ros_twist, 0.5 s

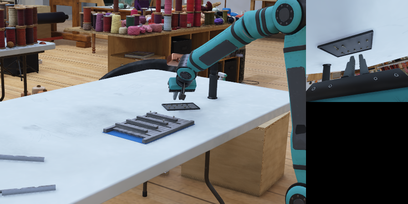R 767 -309 51, 50 -49 -71, 71 71 0, 13. Base. Camera -322 1526 572, 54 -81 -25, -83 -56 2

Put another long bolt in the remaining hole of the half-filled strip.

twist: {linear: {x: 0.013, y: -0.023, z: -0.035}, angular: {x: -0.08, y: -0.09, z: 0.08}}
gripper: {position: 0.013}
cmd_vel: {linear: {x: 0.000, y: 0.000}, angular: {z: 0.000}}
